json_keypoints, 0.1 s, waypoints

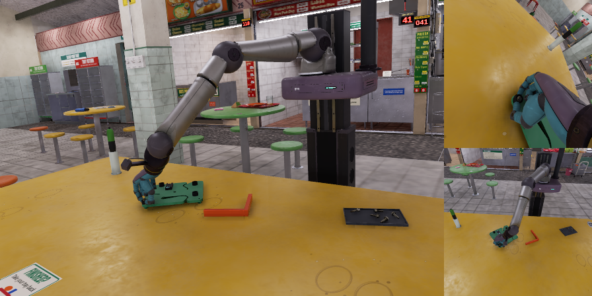R 596 -382 13, 0 0 -100, -22 -98 0, 7, tips 17 30 106, 18 61 108, 6 44 70, -10 41 63, -21 40 57. Base. Camera 1306 466 421, -79 -58 -22, -57 81 -8
{"arm": {"points": [596.7, -382.1, 133.2, 599.3, -368.8, 13.2, 593.2, -395.5, 13.3], "thumb": [17.2, 30.2, 106.3], "index": [18.2, 61.3, 108.3], "middle": [6.3, 43.9, 70.0], "ring": [-9.5, 41.0, 62.8], "little": [-20.9, 39.6, 56.5]}, "base": [0.0, 0.0, 0.000]}

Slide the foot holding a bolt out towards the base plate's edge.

{"arm": {"points": [597.3, -382.1, 133.5, 600.1, -368.9, 13.5, 594.1, -395.5, 13.5], "thumb": [18.3, 29.7, 106.3], "middle": [6.2, 43.5, 70.4], "ring": [-9.6, 40.1, 64.1], "little": [-21.1, 39.5, 56.9]}}
